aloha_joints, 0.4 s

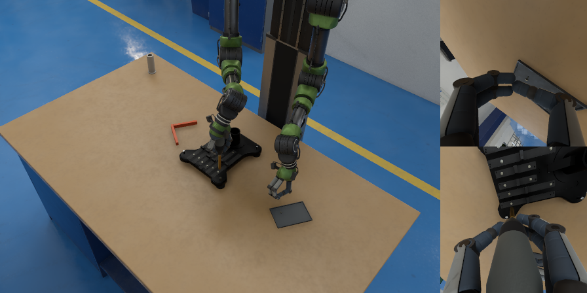R joints -45 14 88 -30 -79 -129, 476 99 183, -5 -2 -100, -99 12 4, 19, tips 0 -22 144, 12 13 146, -12 14 147. L joints 21 -14 96 -16 -77 -27, 428 369 56, 62 13 -77, -77 30 -57, 0, tips 0 6 124, 12 -6 127, -12 -8 127. Torso joints 748. Base. Camera 1298 857 1330, -52 -48 -71, -69 72 2
[0.360, -0.244, 1.671, -0.286, -1.344, -0.464, 0.00, 0.000, 0.006, 0.124, 0.012, -0.006, 0.127, -0.012, -0.008, 0.127, -0.781, 0.245, 1.536, -0.523, -1.373, -2.258, 0.15, 0.000, -0.022, 0.144, 0.012, 0.013, 0.146, -0.012, 0.014, 0.147, 0.748, 0.000, 0.000, 0.000]

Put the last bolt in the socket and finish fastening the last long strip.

[0.329, -0.265, 1.673, -0.190, -1.342, -0.134, 0.07, 0.000, 0.013, 0.129, 0.012, -0.013, 0.131, -0.012, -0.013, 0.131, -0.781, 0.245, 1.539, -0.522, -1.375, -2.259, 0.03, 0.000, 0.000, 0.134, 0.012, -0.003, 0.139, -0.012, -0.007, 0.137, 0.748, 0.000, 0.000, 0.000]
